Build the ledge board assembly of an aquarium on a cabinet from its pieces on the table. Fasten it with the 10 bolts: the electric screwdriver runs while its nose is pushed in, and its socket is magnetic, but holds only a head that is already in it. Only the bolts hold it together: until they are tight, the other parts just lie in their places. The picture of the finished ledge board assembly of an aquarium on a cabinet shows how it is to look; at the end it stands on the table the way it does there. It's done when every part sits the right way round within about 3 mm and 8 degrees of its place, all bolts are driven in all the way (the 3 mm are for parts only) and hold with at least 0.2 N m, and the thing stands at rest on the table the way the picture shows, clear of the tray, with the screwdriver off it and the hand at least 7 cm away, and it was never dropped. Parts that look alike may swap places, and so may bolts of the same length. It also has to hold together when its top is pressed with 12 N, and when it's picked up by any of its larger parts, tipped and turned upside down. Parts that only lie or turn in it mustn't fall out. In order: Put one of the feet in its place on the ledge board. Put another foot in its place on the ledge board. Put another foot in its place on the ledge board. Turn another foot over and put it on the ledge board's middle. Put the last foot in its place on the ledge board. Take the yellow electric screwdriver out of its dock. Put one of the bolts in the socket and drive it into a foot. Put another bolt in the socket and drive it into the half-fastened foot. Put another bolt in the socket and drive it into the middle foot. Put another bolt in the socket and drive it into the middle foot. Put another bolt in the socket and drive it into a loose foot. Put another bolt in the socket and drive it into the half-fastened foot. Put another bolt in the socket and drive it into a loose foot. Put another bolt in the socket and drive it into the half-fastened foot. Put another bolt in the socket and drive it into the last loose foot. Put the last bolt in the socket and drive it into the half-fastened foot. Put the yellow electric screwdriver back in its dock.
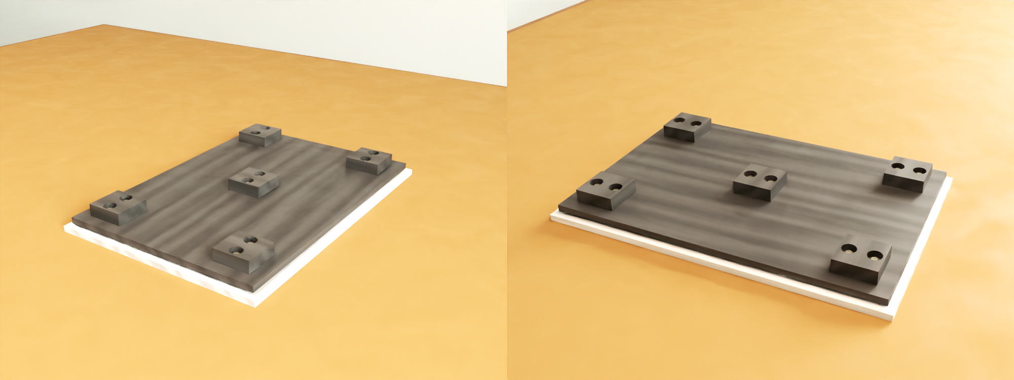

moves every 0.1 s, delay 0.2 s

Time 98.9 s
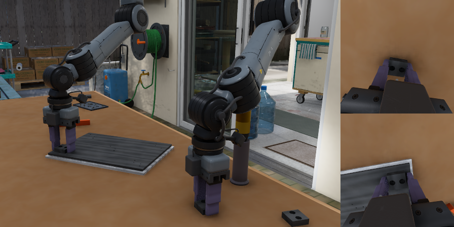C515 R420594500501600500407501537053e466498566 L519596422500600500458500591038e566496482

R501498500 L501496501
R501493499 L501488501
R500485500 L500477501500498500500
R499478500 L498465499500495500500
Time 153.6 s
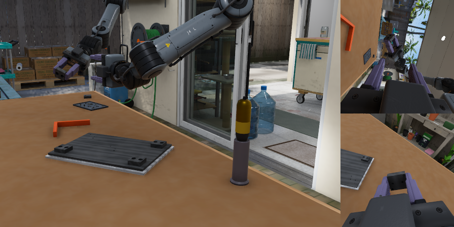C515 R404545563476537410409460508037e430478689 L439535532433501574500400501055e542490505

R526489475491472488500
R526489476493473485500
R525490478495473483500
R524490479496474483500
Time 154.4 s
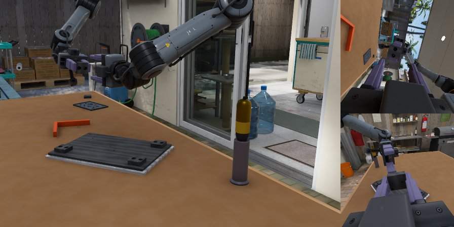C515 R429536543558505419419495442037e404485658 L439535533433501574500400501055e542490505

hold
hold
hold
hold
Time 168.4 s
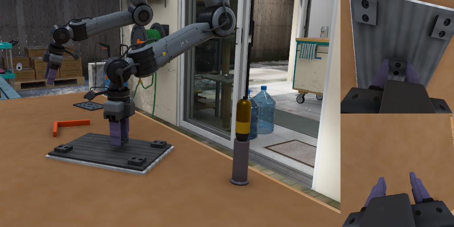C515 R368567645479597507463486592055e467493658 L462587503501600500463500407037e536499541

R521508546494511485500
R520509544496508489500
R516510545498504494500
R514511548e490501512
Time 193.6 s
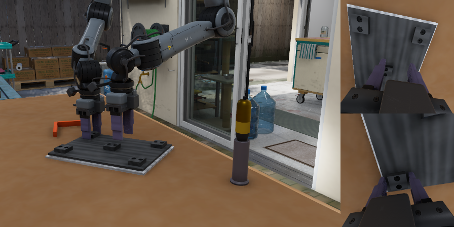C515 R434594535500600501463500407052e430495612 L466579495501600500463500407051e536499543

Le496499508
Re504500501 Le493500512
Le492500511
Le492500510
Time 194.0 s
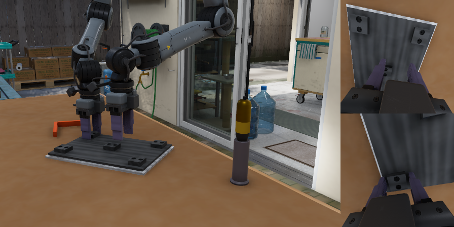C515 R434594534500600501463500407051e431495612 L466579495501600500463501407051e535499546

Le491500508
Le490500507
Le489500507
R500498500 L503498500499501499518
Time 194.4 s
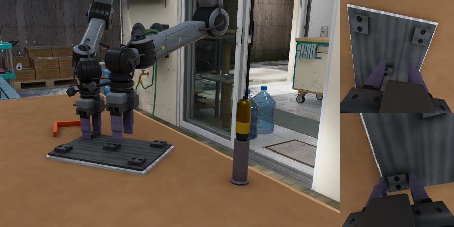C515 R434594534500600501463501407051e431495612 L466579495500600500463501407051e531499551

R500493500 L509494500497505497500
R501486499 L519488500494510495500
R501480500 L528481500491516493500
R500479501 L536477502490520491500
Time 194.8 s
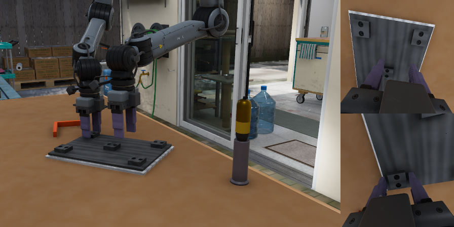C515 R434591534499600501463500407052e431496614 L470576495504600495455498411069e537499549

R500483501 L541474504490522489500
R499488500 L544473505490523489500
R500495499 L545472503492523489500
L544472503494522489500
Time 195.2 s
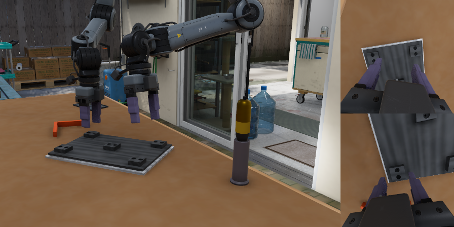C515 R434583535499600501463500407052e432497618 L490563496515595474425494435069e563490527

L541472504496522489500
L540472501498523488500
L538472493500525488500
L530474483502525489500
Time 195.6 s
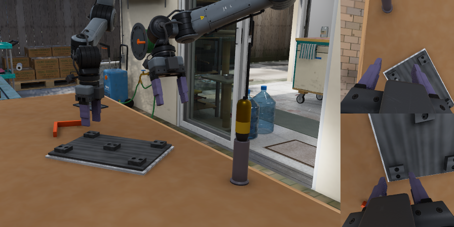C515 R434583535499600501463500407052e432497618 L506552497519591463408503460069e578471504

L518480475505522492500
L511485471506520494500
R499500502 L509488470506518494500
L506488468506516495500e489533575
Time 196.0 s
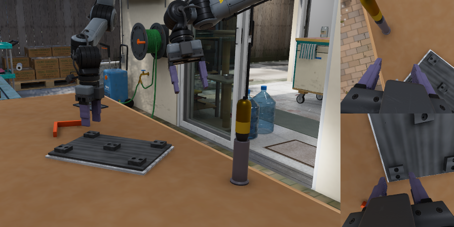C515 R434583534500600501463501407052e432497618 L516543487517591462402517496069e590466516

L505490468506515496500
L507493471506514498500
L510496476506514499500
L511498480507514499500
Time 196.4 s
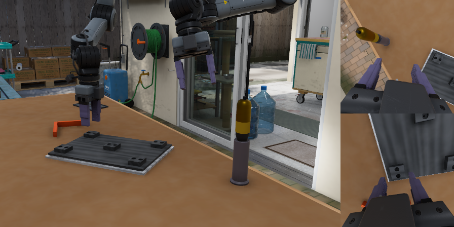C515 R434583535500600501463501407052e432497618 L520538473514594469405521524069e578482550

L513498479507514499500
L521499478509517500500
L530501480512520502500e422521491
L533502485514521503500
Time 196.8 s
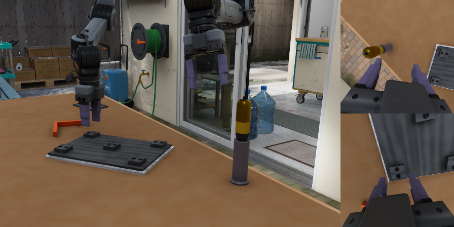C515 R434583535499600501463501407052e432497618 L527537464509597477413518545069e547495563

L534500486514520503500
L529499489511517502500
L519499491508512501500
L509500494505506500500
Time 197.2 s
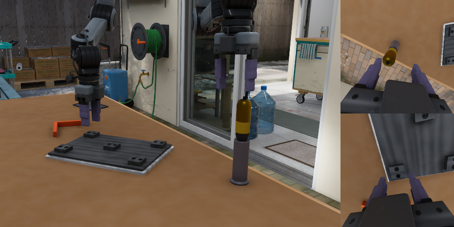C515 R434583534499600501463500407052e432497618 L543537458500600497432502573069e528499549

L503500497502502500500
hold
hold
hold
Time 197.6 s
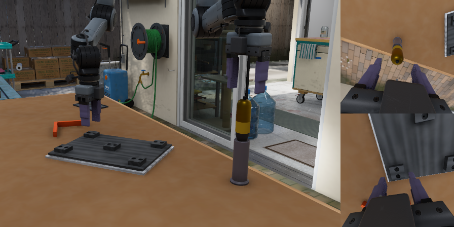C515 R434583535499600501463501407052e432497618 L544538457500600500434499575069e529499545

hold
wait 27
L499504500
L499512500
L499521500
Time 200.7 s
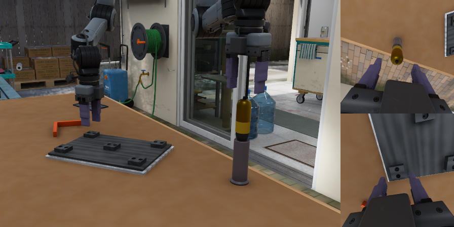C515 R434583535499600501463500407052e432497618 L544538457500600500434500575069e529499545

L501532500
L502537499
L501535499
L500528499499500500500
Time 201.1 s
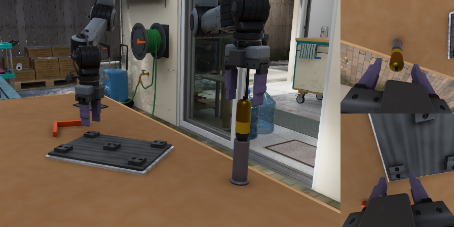C515 R434583535499600501463501407052e432497618 L544551457500600501434499575069e528499545

L500519500
L500512501
L500508500
L500506500
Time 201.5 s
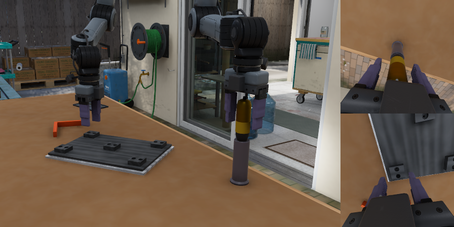C515 R434583535499600501463500407052e432497618 L544560457500600500434500575069e527499545

hold
hold
L500499499500500500460
L500500500500500500460
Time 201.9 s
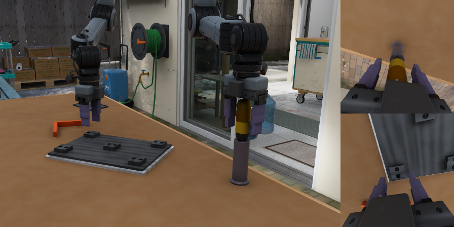C515 R434583535499600501463501407052e432497618 L544562456500600500434500575069e527499545

L500500500500500500460
hold
hold
L500500500500500500460
L500500500500500500460
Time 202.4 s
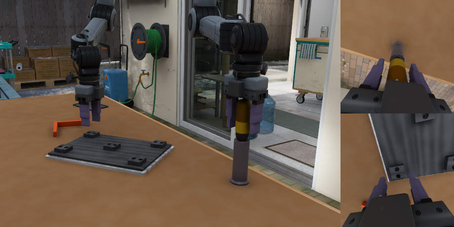C515 R434583535499600501463501407052e432497618 L544562457500600500434500575037e527499545

L501500500500500500490
L501500500500500500490
L500500500500500500490
hold
hold
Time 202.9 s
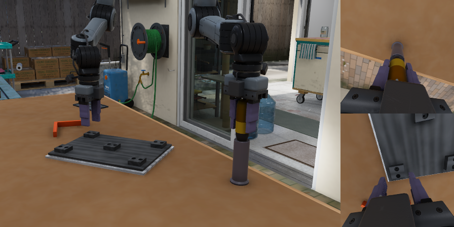C515 R434583535499600501463501407052e432497618 L544562457500600500434500575035e527499545

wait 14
L500497500
L500490499
L500479499
L500466498
L500459498
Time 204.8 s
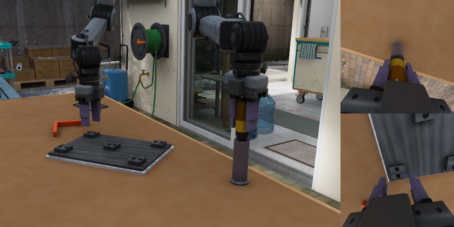C515 R434583535499600501463501407052e432497618 L544558457500600500434500575035e527499546

L501456499
L502455501
L502457501
L501464500
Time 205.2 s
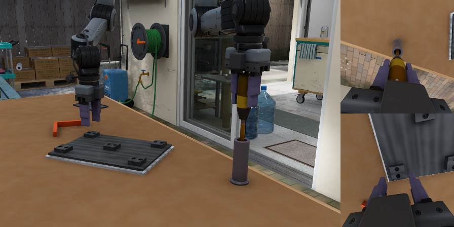C515 R434583535499600501463501407052e432497618 L544541456500600500434500575035e528499545

L500473499
L500483499
L500493499
hold
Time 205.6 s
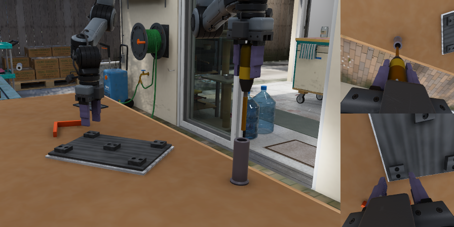C515 R434583535499600501463500407052e432497618 L545527456500600500434500575035e529499542

hold
L500499500
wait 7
B500503496
B500513484
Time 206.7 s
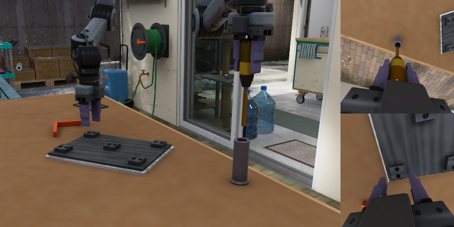C515 R434583535499600501463501407052e432497618 L544526456500600500434500575035e529499541

B501526467
B502538451
B503546441
B504549436
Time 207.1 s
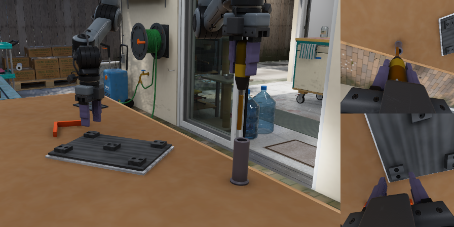C515 R435583533500600501454501411052e441497615 L538527445500600500442500581035e530499530

B504549436
B503545442
B502537452
B501525467
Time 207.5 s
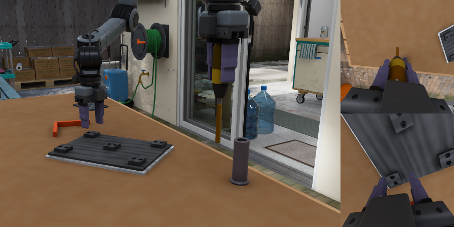C515 R437583526500600501437500423052e458497607 L519526419500600500460500592035e530499507

B500511484
hold
hold
hold
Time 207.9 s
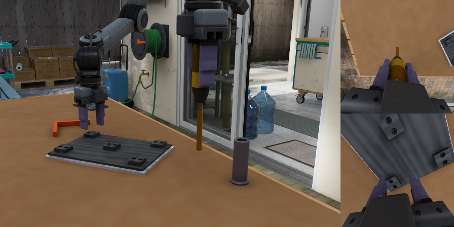C515 R437583526500600501433501426052e464497604 L514527415500600500464500593035e529499499

hold
hold
hold
hold
